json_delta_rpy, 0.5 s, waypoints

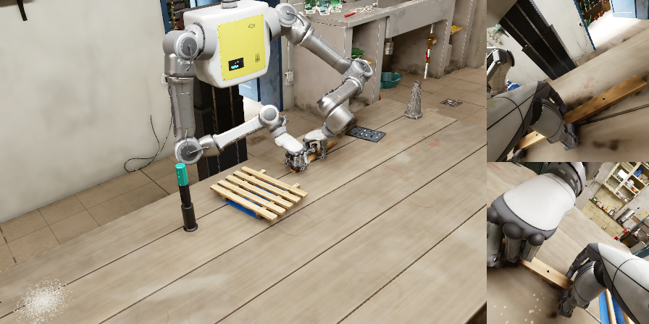R 414 3 9, 6 1 -100, 99 13 6, 14, tips 16 27 122, 19 67 123, 7 48 68, -11 46 60. L 389 124 3, -3 0 -100, 96 28 -3, 9, tips 17 -34 122, 18 -69 123, 7 -49 68, -11 -46 60. Base. Camera 1455 -976 876, -71 50 -50, 61 79 -7

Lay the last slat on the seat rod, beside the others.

{"right": {"grip": 0.24, "thumb": {"thumb_x": -1.2, "thumb_y": -5.2, "thumb_z": 0.0}, "index": {"index_x": -2.2, "index_y": 11.8, "index_z": 0.1}, "middle": {"middle_x": -1.0, "middle_y": -1.5, "middle_z": 11.4}, "ring": {"ring_x": 0.1, "ring_y": -2.6, "ring_z": 10.6}}, "left": {"position": {"x": 0.0, "y": -0.1, "z": -0.1}, "rotation": {"roll": 0.0, "pitch": 0.0, "yaw": 0.1}, "grip": 0.00, "thumb": {"thumb_x": 0.0, "thumb_y": -13.0, "thumb_z": -4.0}, "index": {"index_x": 2.9, "index_y": 13.3, "index_z": -5.1}, "middle": {"middle_x": 0.0, "middle_y": 0.0, "middle_z": -0.1}, "ring": {"ring_x": 0.0, "ring_y": 0.3, "ring_z": -0.2}}, "base": {"forward": 0.0, "left": 0.3, "turn_left": 0.0}}
